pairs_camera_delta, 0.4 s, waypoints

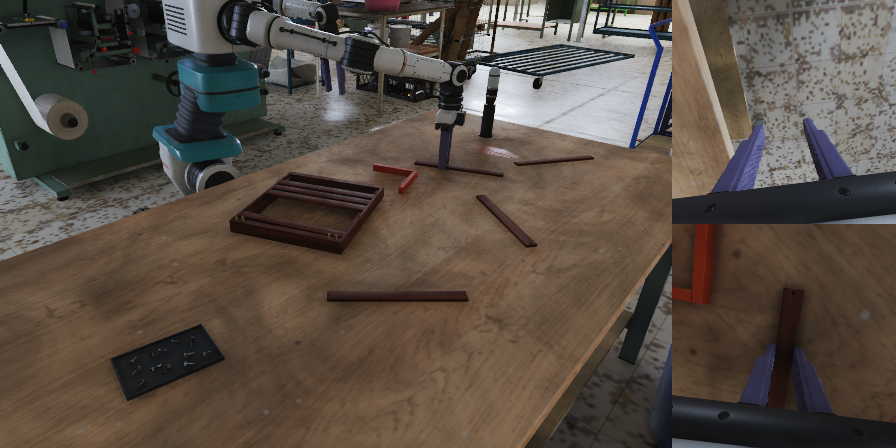R 318 -180 1491, 0 88 47, 38 -44 82, 23. L -2 -481 1804, 11 80 59, -75 -32 58, 52. Base. Camera 559, 0 -88 -47

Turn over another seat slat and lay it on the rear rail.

R: position x=-2 y=-24 z=-9 rotation rx=+0.0 ry=-0.4 rz=-0.3 grip=-10 | L: position x=+0 y=+0 z=+0
